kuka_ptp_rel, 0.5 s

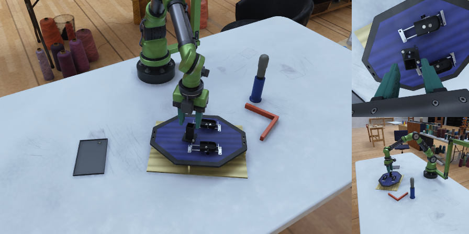R joints 12 32 -2 87 -19 76 11, 450 -104 125, -4 3 -100, 74 68 -1, 41. Camera 1015 -469 768, -64 36 -68, 49 87 -1

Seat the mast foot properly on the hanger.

PTP_REL {A1 -0.29, A2 1.68, A3 -0.03, A4 1.86, A5 1.21, A6 -4.54, A7 1.84}
